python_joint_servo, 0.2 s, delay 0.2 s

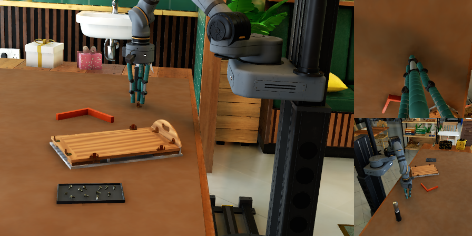R joints -41 84 46 102 -10 38 13, 459 -159 28, 0 0 -100, -91 -40 0, 24. Torso joints 707. Base. Camera 328 1785 528, -1 -96 -28, -100 -1 6
arm.servo_j([-0.723, 1.475, 0.797, 1.773, -0.171, 0.664, 0.233])
arm.gripper.move(0.024)
torso.move(0.707)
base.move(0.000, 0.000, 0.000)

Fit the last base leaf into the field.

arm.servo_j([-0.731, 1.480, 0.821, 1.776, -0.162, 0.630, 0.245])
